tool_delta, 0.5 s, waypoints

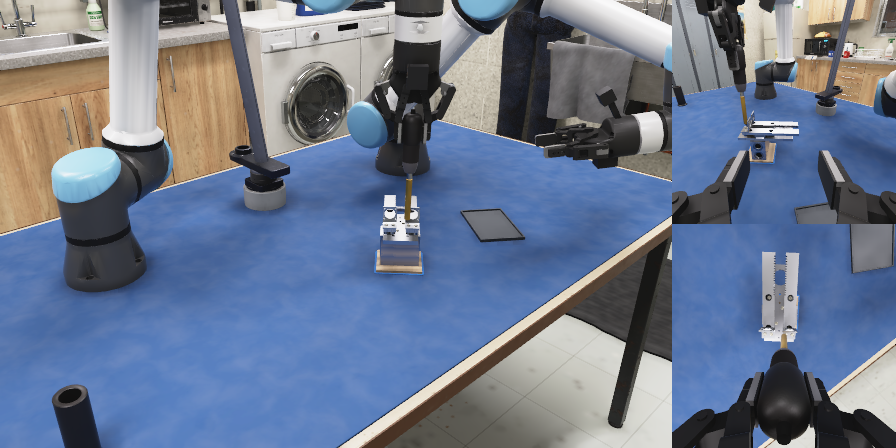R 126 308 1001, -1 100 4, 100 1 -6, 35. L 401 372 1096, -99 14 5, 5 0 100, 60. Camera 592, -1 44 90, 100 1 0

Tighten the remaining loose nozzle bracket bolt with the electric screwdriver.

R498503500500501500465 L500500500
